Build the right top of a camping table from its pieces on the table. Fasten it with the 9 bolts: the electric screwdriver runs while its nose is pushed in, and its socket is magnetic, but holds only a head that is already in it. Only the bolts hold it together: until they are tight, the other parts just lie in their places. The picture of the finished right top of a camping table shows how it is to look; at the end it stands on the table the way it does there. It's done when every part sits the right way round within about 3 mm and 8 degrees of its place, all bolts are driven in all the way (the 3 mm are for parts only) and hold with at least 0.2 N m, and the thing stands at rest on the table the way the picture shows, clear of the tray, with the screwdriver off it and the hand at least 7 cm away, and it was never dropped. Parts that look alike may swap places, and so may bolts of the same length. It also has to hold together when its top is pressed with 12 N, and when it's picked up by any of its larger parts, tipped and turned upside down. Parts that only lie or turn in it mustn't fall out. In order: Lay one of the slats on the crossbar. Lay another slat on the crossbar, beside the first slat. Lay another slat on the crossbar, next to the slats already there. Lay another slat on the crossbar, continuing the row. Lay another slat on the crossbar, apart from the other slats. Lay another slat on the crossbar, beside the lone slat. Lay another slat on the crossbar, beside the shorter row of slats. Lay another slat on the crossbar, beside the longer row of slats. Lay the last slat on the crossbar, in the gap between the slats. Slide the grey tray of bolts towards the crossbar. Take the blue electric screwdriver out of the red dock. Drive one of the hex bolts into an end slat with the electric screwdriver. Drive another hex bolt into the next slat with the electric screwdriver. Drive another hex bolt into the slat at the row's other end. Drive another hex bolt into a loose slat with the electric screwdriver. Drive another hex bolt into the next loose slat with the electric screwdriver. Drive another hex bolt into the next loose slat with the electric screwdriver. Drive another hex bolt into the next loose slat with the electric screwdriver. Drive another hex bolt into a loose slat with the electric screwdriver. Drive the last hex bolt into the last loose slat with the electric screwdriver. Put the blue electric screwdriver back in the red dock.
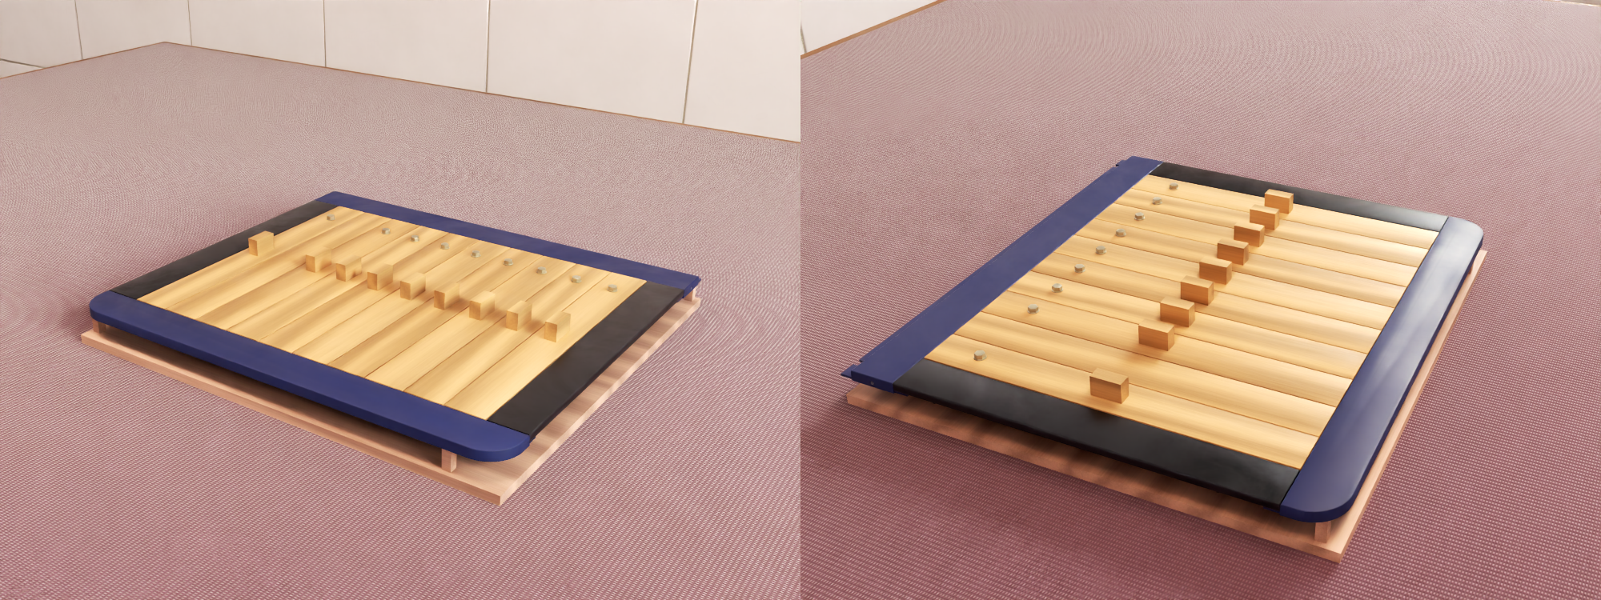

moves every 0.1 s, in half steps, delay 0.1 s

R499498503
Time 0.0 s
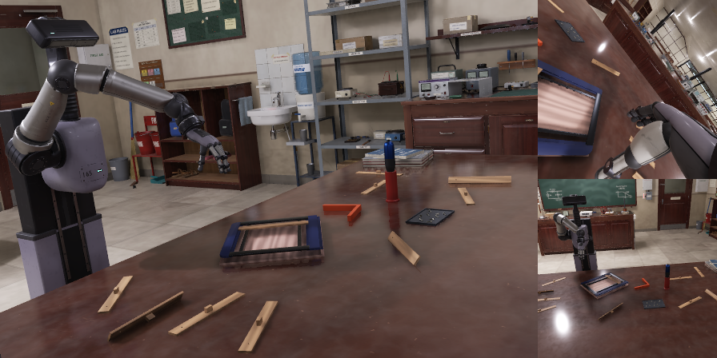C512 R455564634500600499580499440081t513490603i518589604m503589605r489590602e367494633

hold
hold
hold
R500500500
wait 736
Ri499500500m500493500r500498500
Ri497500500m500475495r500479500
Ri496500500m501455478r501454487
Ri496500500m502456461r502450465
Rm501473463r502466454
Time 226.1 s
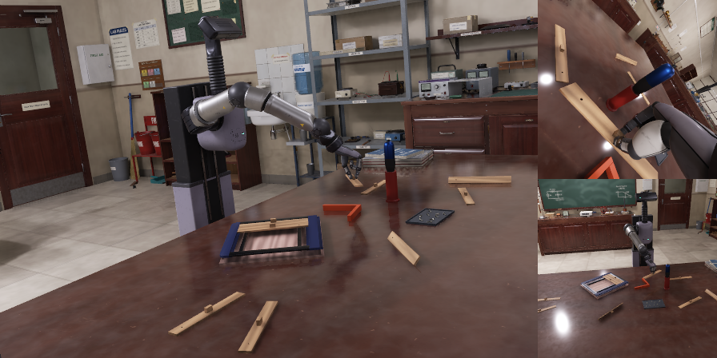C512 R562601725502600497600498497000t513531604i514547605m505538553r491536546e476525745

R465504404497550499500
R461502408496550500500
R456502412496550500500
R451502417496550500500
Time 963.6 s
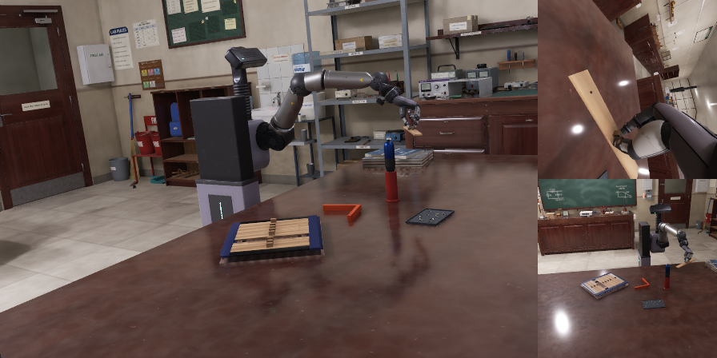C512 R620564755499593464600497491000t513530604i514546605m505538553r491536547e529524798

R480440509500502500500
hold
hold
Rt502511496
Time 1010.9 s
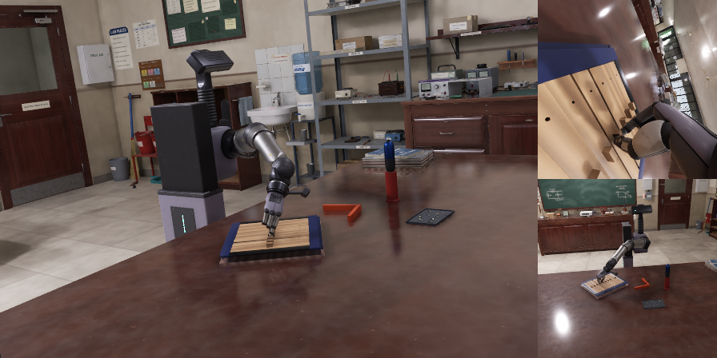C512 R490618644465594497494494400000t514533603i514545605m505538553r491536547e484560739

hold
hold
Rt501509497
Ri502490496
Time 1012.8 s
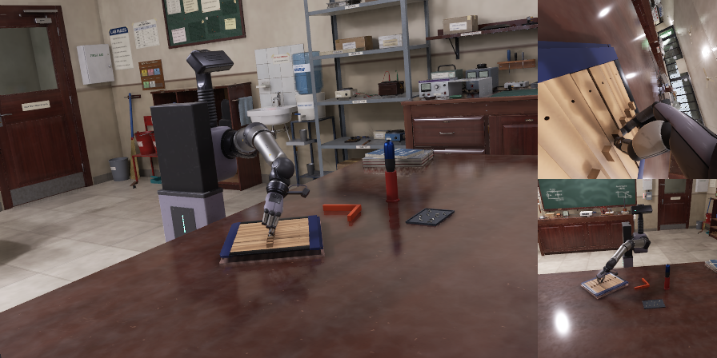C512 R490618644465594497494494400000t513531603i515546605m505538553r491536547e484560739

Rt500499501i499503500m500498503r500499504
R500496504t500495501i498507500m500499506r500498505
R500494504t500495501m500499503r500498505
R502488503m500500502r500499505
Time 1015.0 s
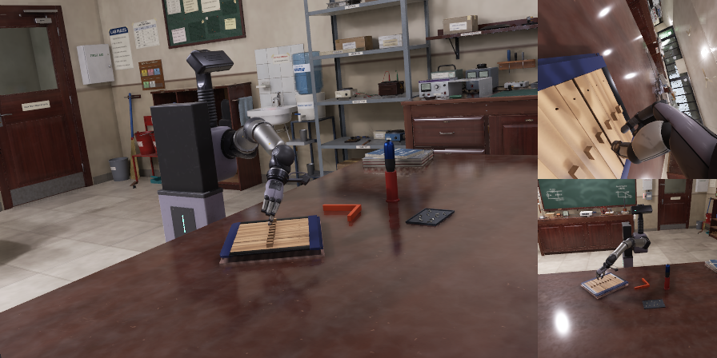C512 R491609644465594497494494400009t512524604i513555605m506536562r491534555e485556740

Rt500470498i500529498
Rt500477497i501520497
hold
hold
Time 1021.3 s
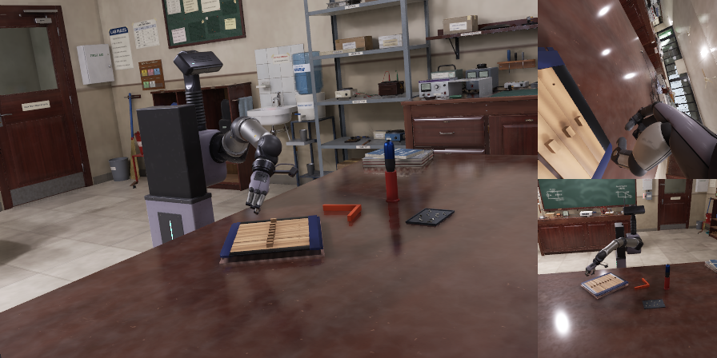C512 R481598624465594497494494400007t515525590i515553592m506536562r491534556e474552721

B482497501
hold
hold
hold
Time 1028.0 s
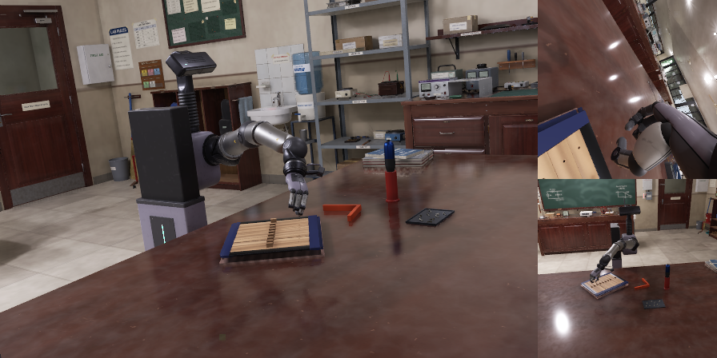C512 R512601620475596484519489403007t515525590i515553592m506536562r491534556e482556715

R638512543496468486500
R635512546497466488500
R631512551497466488500
R628510558496466486500
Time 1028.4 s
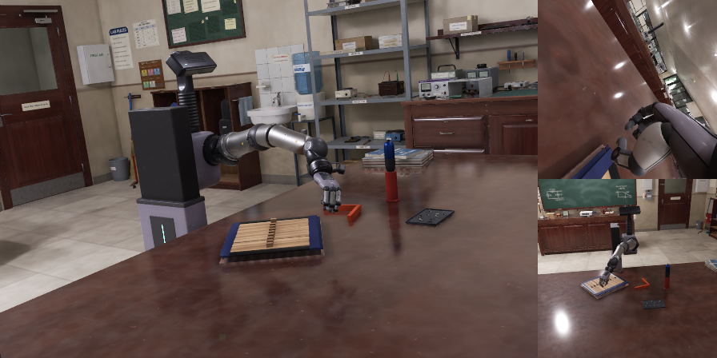C512 R535603626485597478535485408007t515525590i515553592m506536562r491534556e489560718

R626508566496466486500
R624510571498466485500
R621512578499466487500
R618512584501466486500
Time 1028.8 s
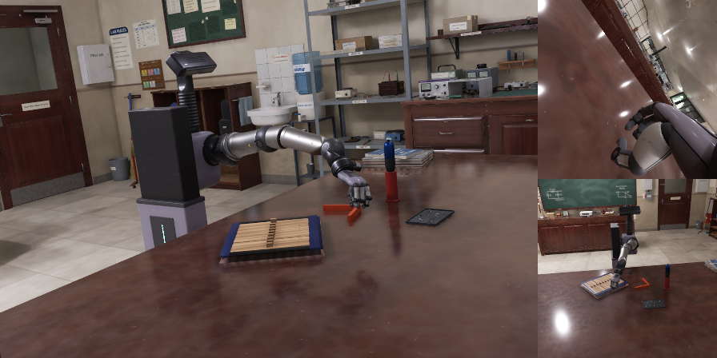C512 R556605635497597475551480416007t515525590i515553592m506536562r491534556e496562721

R612510590501466486500e522496517
R606510598501466486500
R599510602501466486500
R595514604502468487500
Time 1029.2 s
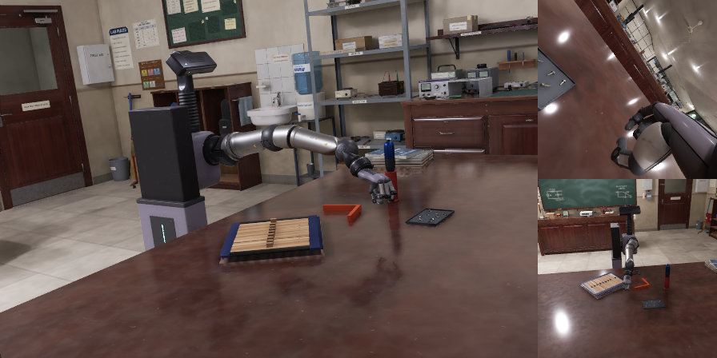C512 R574607649508597476564476427007t515525590i515553592m506536562r491534556e500561725

R594518603504468486500
R581536587503472489500
R557560562502480492500
R533570537501488495500
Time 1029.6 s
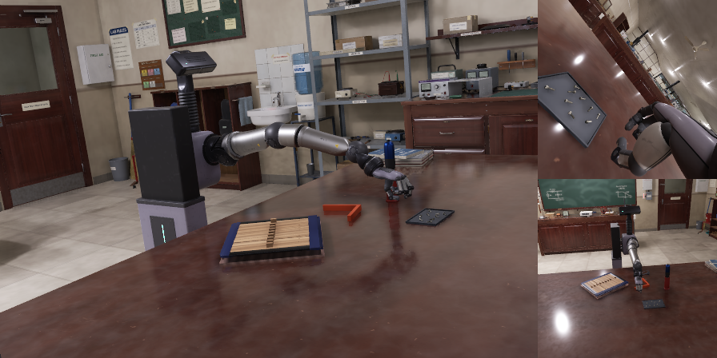C512 R590610664519596479574472439007t515525590i515553592m506536562r491534556e503561728

R514570517
R505550509
R500528504
hold
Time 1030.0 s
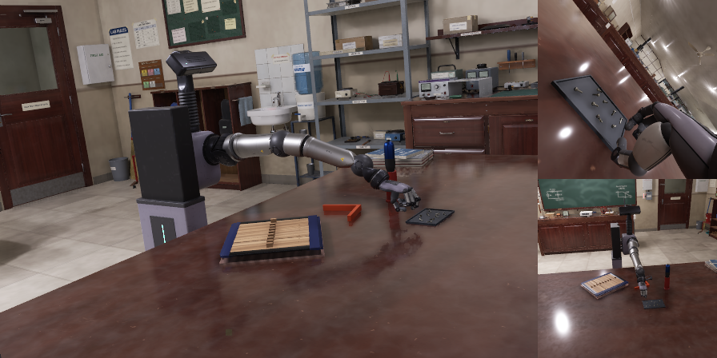C512 R594621668522596481576471442007t515525590i515553592m506536562r491534556e506569729

hold
hold
R498498504
hold
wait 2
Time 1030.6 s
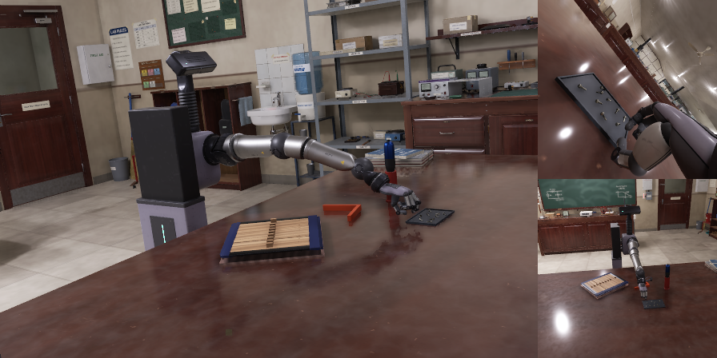C512 R594623668522596481576471442007t515525590i515553592m506536562r491534556e506570729

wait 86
R498502504
R498506504
R498510504
R497512502
R496514500
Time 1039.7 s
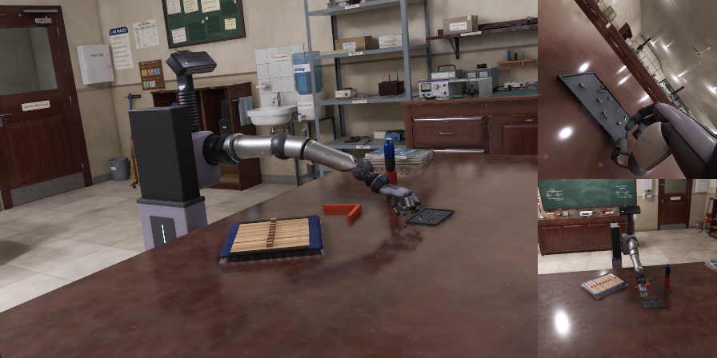C512 R594624668522596481576471442007t515525590i515553592m506536562r491534556e506570729

R497512502
R497510502
R497508502
R498508504
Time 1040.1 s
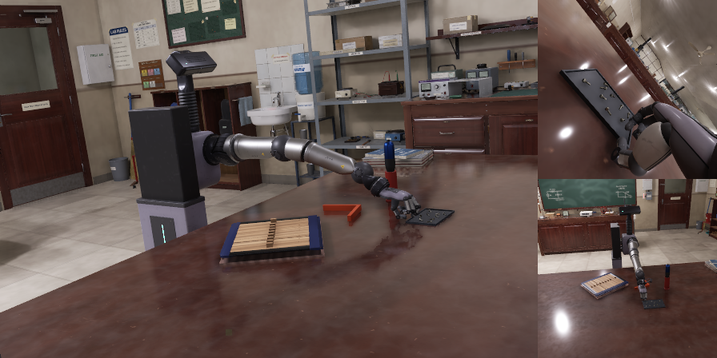C512 R594626668522596481576471442007t515525590i515553592m506536562r491534556e507572729

R498508504
R498508504
R498508504
R498498504
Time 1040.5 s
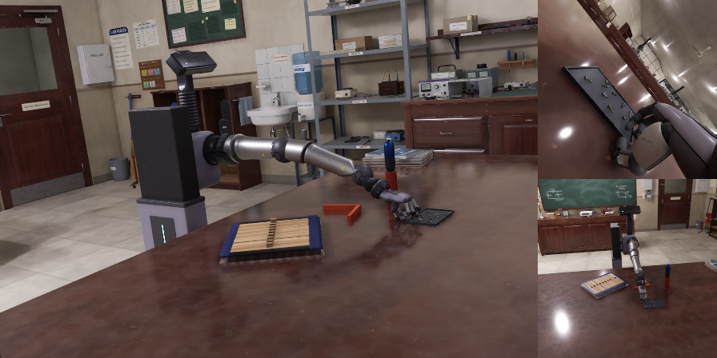C512 R593628668522596481576471442007t515525590i515553592m506536562r491534556e507573729

hold
hold
Rt499499501
hold
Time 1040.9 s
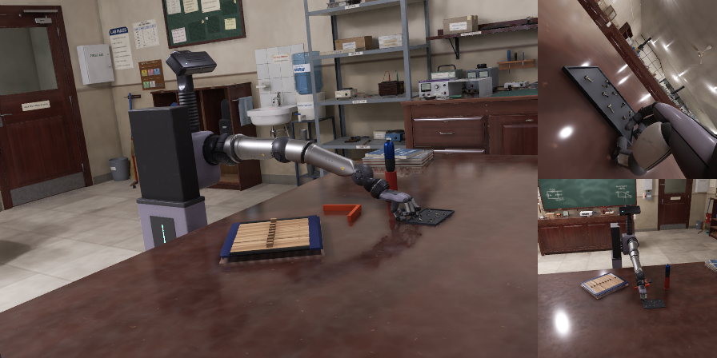C512 R593628668522596481576471442007t515526590i515553592m506536562r491534556e507573729

Rt499499500
hold
Rt499498500
Rt499500500i500498500
Rt500504500i501495500
hold
Ri500495500
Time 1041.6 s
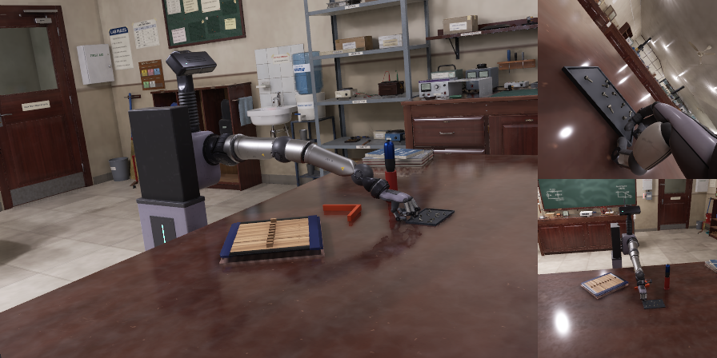C512 R593628668522596481576471442005t514527590i515551592m506536562r491534556e507573729

Rt500503500i500495500
Ri500495500
Rt500503500i501495499
Rt500503500
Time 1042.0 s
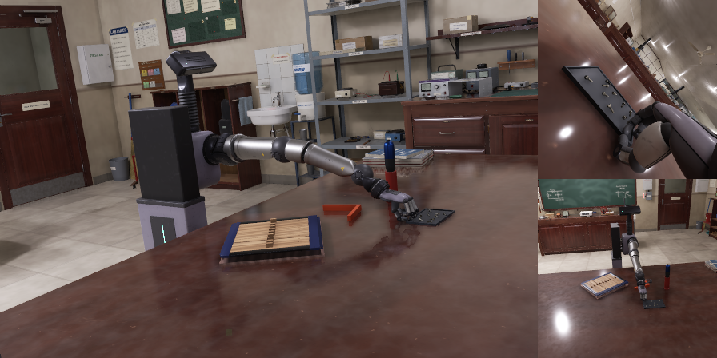C512 R593628668522596481576471442000t515530590i516545592m506536562r491534556e507573729

Rt500504500i500499500
Rt500502500
Rt500503498i500497498r500500499
Ri501496497m500500498r500500498
Rt501504497i501495497
Rm500500497r500500498
Rt501505497i501494497r500500498
Rt501506497m500500498r500500498
Rt501507497i502493497m500500498r500500498
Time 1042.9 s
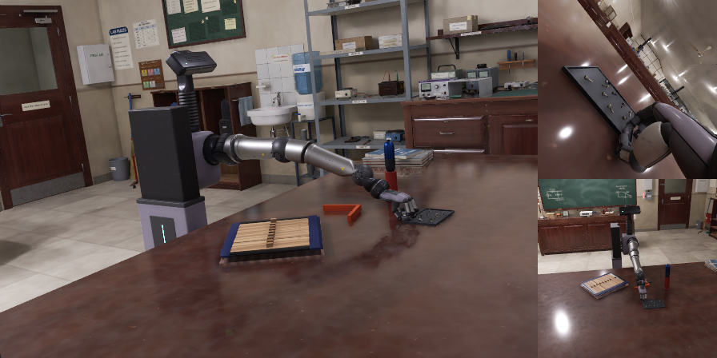C512 R593628668522596481576471442000t515532590i516544591m506536559r491534553e507573729

Rt501508496i502493496m500500498r500501498
Ri501492496m500500498
Rt500509495i497491494m500500498r500501498
Ri497490493
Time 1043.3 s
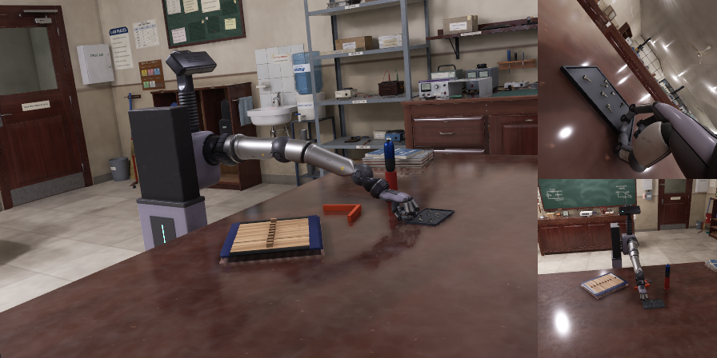C512 R593627668522596481576471442000t515532591i521544593m506537557r491534551e507573729

Rt502510495m500501498r500501498
R494502501t502511494
R491502501t502511494i502490493m500501498
R488502500t502511493i502489492r500500499
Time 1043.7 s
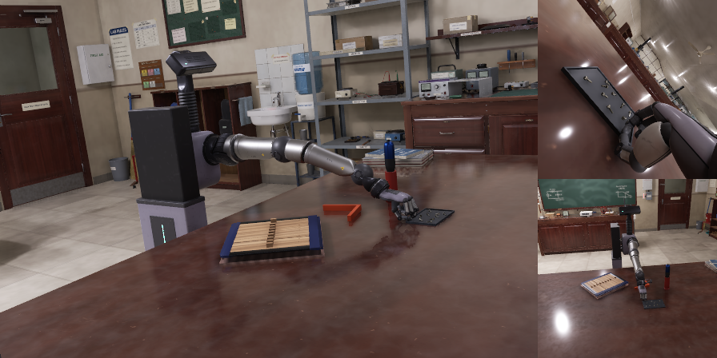C512 R593627668522596481576471442000t514532591i517543592m506537555r491536549e507573729

R487502498
R484502496t502511494m500500499r500501499
R481502495
R480502493t501510494
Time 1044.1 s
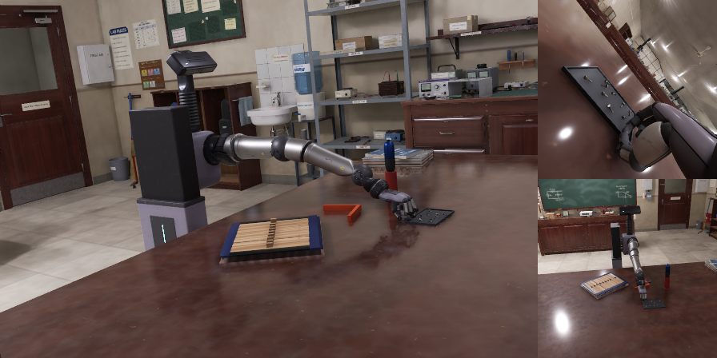C512 R593627668523596481576471442000t515533590i516545592m506538553r491536548e506572729

R480502493t500508495
R480502493
R480502498t500506496
R481502499
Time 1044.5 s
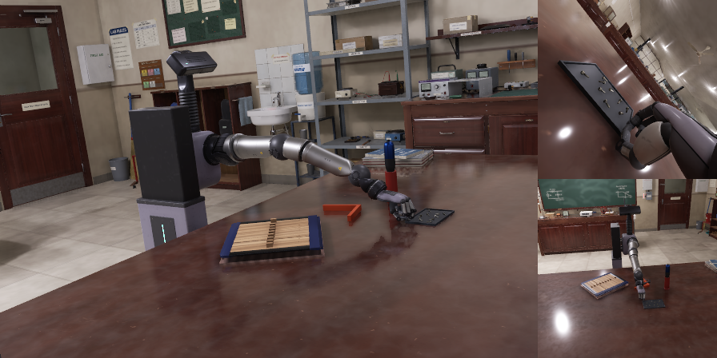C512 R591627666522596481576471442000t516537588i516545592m506538553r491537547e505570727

R482502501
R480502498
R479502496
R478502494
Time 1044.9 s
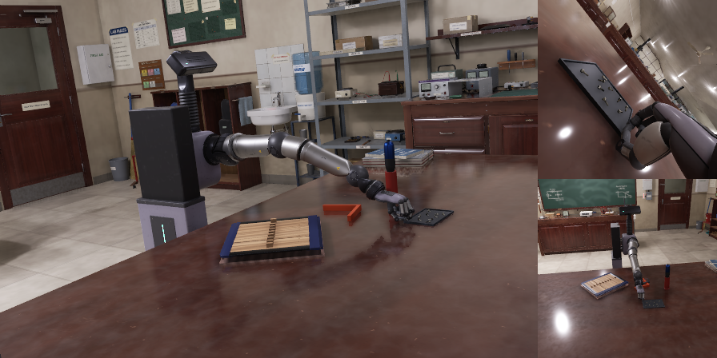C512 R589627666523596481576471443000t516537588i516545592m506538553r491537547e504568727

R478500494
R477496492
R476496491
R478496490
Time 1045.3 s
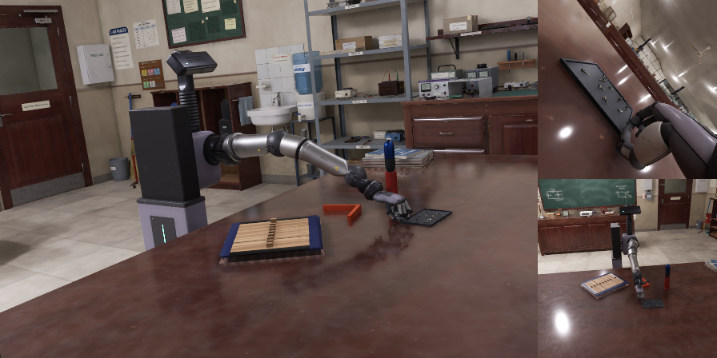C512 R588627666522596481577471443000t516536588i516545592m506538553r491537547e503567726

R478496490
R480496489
R478496490
R479496491
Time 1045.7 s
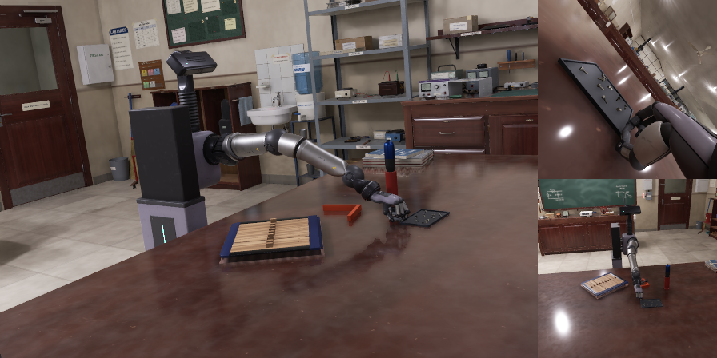C512 R586627665522596481577471443000t515536589i516544592m506538553r491537547e501565725

R479498491
R482498492
R482498492
R482498492
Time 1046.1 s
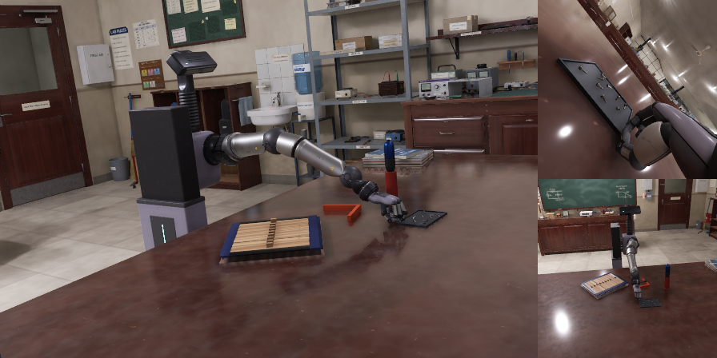C512 R584627664522596481577471443000t515536589i516544592m506538553r491537547e500564724

R479498491
R478498490
R482500492
R489506497i502490494
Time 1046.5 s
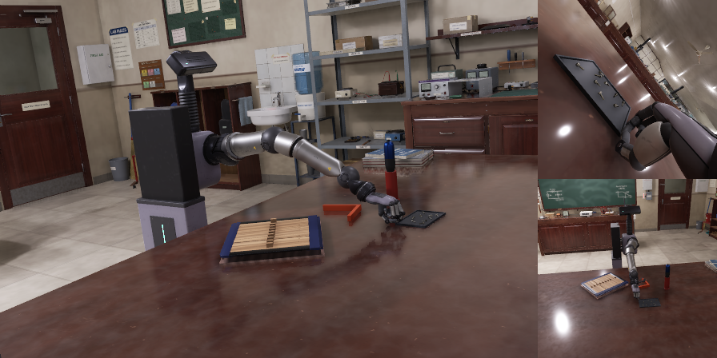C512 R581627662522596481576471442000t515535589i516542591m506538553r491537547e499563723

R495504499t501509496
hold
Rt501509495i502490493
Rt501509495
